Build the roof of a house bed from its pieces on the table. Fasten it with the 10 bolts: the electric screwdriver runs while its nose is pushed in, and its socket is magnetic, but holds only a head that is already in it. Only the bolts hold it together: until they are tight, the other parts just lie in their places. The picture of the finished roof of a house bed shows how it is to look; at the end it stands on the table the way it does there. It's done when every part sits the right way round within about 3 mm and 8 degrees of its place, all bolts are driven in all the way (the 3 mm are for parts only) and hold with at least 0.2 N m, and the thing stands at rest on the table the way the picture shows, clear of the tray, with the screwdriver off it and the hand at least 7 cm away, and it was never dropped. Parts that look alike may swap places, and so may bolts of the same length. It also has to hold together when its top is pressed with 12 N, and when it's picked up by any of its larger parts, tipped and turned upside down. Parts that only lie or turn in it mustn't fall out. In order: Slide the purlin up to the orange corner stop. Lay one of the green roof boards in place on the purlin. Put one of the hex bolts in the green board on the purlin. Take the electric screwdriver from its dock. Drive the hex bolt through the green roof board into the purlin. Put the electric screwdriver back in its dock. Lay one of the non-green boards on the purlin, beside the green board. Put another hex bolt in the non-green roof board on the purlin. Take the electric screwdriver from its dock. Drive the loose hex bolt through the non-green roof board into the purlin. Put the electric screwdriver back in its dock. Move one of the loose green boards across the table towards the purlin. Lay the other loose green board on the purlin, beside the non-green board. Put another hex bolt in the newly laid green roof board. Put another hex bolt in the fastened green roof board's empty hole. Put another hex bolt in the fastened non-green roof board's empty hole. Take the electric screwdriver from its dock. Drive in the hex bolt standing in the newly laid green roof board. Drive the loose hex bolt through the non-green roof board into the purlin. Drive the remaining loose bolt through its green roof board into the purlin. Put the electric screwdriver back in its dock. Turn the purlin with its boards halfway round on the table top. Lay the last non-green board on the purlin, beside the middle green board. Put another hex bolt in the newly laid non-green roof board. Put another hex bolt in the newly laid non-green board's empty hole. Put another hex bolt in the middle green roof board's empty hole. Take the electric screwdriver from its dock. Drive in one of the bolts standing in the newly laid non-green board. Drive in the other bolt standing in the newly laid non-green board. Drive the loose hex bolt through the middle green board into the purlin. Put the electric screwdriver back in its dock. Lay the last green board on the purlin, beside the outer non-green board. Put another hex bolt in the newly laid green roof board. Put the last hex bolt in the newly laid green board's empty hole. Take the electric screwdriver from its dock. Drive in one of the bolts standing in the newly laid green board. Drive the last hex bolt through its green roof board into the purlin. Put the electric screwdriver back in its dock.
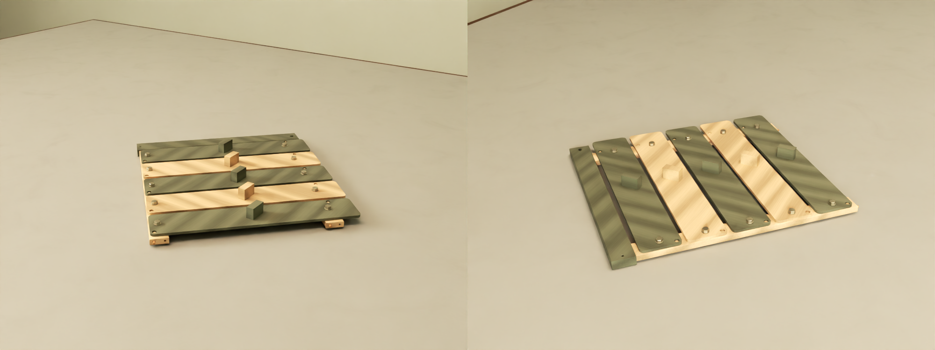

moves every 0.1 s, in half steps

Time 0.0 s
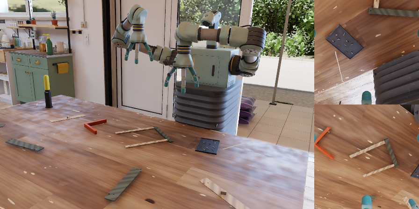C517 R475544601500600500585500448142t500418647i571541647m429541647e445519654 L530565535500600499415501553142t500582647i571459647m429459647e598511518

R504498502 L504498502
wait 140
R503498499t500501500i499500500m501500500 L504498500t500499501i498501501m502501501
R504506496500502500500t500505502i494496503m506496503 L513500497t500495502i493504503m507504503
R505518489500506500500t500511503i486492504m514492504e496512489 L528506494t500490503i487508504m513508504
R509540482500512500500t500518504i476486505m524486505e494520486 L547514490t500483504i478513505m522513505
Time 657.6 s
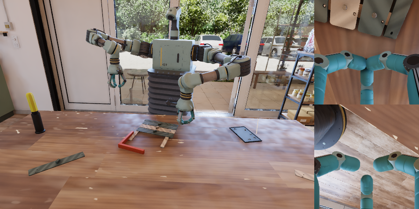C523 R435586523500600500400500502021t500481633i516509632m484510633e391512576 L535618465497600498459501591001t500507633i508495633m492496632e606540475

L387500526500518500500
L388502528502518499500
L389502525502518499500
L388502523499518498500
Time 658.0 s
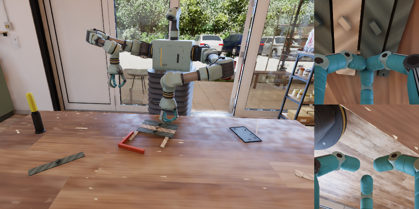C523 R435586523500600500400500502021t500481633i516509632m484510633e391512576 L513619469498600499470501595001t500507633i508495633m492496632e584541472

L389504522499518498500
L397508519499516498500
L415514517500514500500
L439520513500510500500
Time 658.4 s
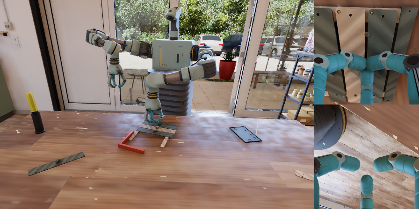C523 R435586523500600500400500502021t500481633i516509632m484510633e391512576 L494621472500600499480501598001t500507633i508495633m492496632e563543474

L467522508
L488520503
L499514503t500498499
hold
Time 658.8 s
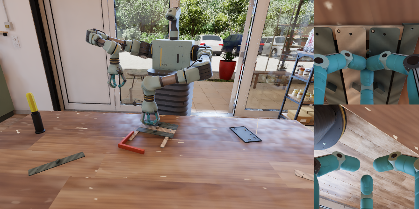C523 R435586523500600500400500502021t500481633i516509632m484510633e391512576 L491625473500600499481501598001t500507633i508495633m492496632e558546475

Li500501499
Lt500499499
hold
hold
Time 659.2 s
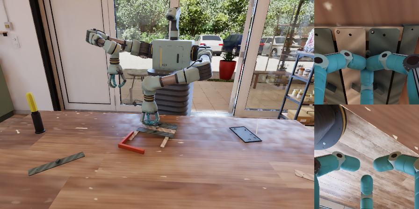C523 R435586523500600500400500502021t500481633i516509632m484510633e391512576 L491625473500600499481501598001t500507632i508495632m492496632e558546475

hold
Lm500501500
hold
hold
Lm501500500
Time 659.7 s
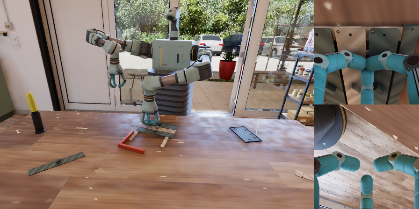C523 R435586523500600500400500502021t500481633i516509632m484510633e391512576 L491625473500600499481501598001t500507632i508495632m491496632e558546475

hold
hold
hold
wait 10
Li499501500
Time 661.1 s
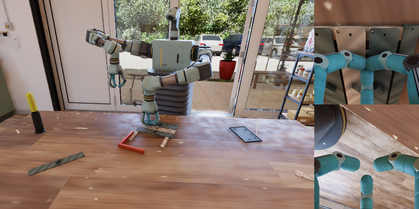C523 R435586523500600500400500502021t500481633i516509632m484510633e391512576 L491625473500600499481501598001t500507632i508495632m492496632e558546475

hold
hold
hold
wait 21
Lm501501499
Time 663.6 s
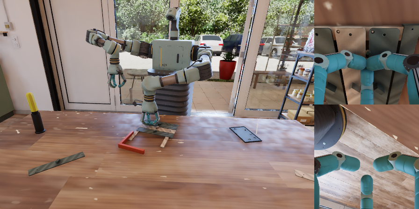C523 R435586523500600500400500502021t500481633i516509632m484510633e391512576 L491625473500600499481501598001t500507633i508496633m492496632e558546475

hold
L503500501
L503502501
L503504501502502499500
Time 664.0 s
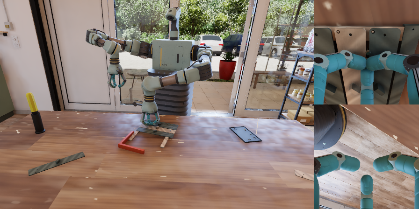C523 R435586523500600500400500502021t500481633i516509632m484510633e391512576 L491625473500600499481501598001t500507633i508496633m492496632e558546475

L503502501
L504502502
L504502502
Lm501500500
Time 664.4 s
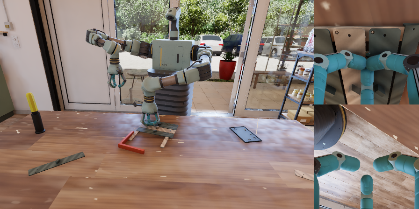C523 R435586523500600500400500502021t500481633i516509632m484510633e391512576 L491626473500600500482500598001t500507632i508496633m492496631e558547476

Lt500501500i501500500m499499500
Lt500502500i502499500m498499500
Lt500504500i503498500m497498500
Lt500503500
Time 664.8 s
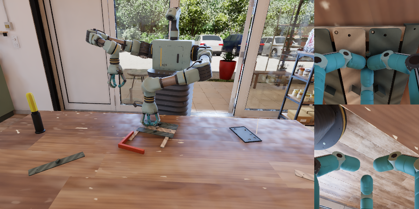C523 R435586523500600500400500502021t500481633i516509632m484510633e391512576 L491626473500600500482500598006t500510632i510495632m490495631e558547476

hold
Lm500500501
L502496503
Lm501501500
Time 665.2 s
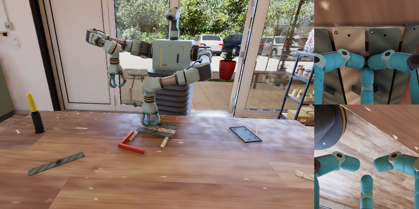C523 R435586523500600500400500502021t500481633i516509632m484510633e391512576 L491626473500600500482500598008t500511632i511494633m489494632e558547476

L503496505
L503498505t500501500m501500500
L503498505m500499500
hold
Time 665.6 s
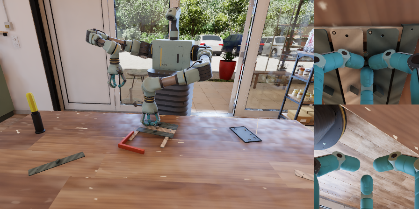C523 R435586523500600500400500502021t500481633i516509632m484510633e391512576 L491626474500600500482500598008t500512632i511494633m490494632e558547476

Lt500502500i501499500m498499500
L504496502
Lt500503500i502498500m497498500
L501494502i502499500
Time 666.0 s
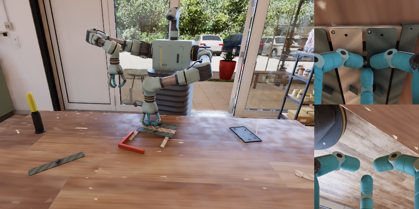C523 R435586523500600500400500502021t500481633i516509632m484510633e391512576 L492626474500600500482500598013t500515632i512493633m488493632e558547475

L500492500m498499501
L500484500
L501478497
L502474499
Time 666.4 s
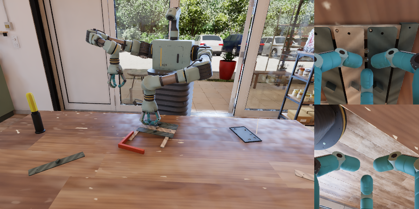C523 R435586523500600500400500502021t500481633i516509632m484510633e391512576 L491624473500600500482501598015t500515632i513492633m486492633e558545475

L502472499
L501480502
hold
hold
hold
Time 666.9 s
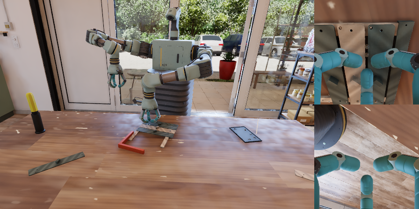C523 R435586523500600500400500502021t500481633i516509632m484510633e391512576 L491621473500600500482500598015t500515632i513492633m486492633e558543475

hold
hold
hold
hold
hold
hold
hold
hold
hold
hold
hold
L503496501
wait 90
R500496500t500499500i501501501m499500500 L504496502
R493494500500504500500 L505488504
R482490498500510500500t500497500i502501501m498501500 L513478505
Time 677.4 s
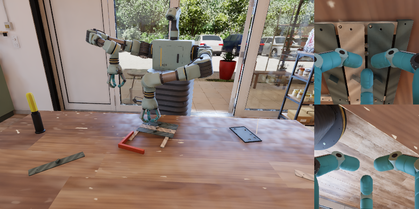C523 R434585523500600500400500503023t500480633i517510633m483510633e391512576 L491620473500600500482501598015t500515632i513492633m486492633e559542475

R466484496500516500500i502501500 L531466506
R449478493500522500500t500496500i504502500m496502500 L552458506e553482488
R431472491500530500500 L574454505
R420468489500534500500t500495500i505503500m495503500 L588454505
